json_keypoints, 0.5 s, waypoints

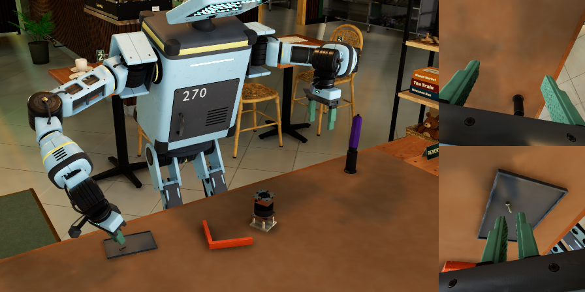R 376 -461 45, -16 39 -90, -93 -37 0, 13. L 437 237 288, 1 0 -100, -100 0 -1, 80. Camera 1559 -826 870, -78 47 -40, 52 86 -1
{"right": {"points": [395.2, -507.9, 153.9, 391.1, -454.6, 45.2, 360.5, -466.8, 45.4]}, "left": {"points": [436.7, 237.4, 407.7, 387.5, 237.3, 287.4, 487.2, 237.7, 288.0]}}

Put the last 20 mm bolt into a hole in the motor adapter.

{"right": {"points": [420.6, -564.8, 131.3, 404.5, -476.4, 49.6, 370.3, -490.3, 49.6]}, "left": {"points": [437.0, 237.4, 407.5, 387.7, 237.3, 287.2, 487.5, 237.7, 287.7]}}
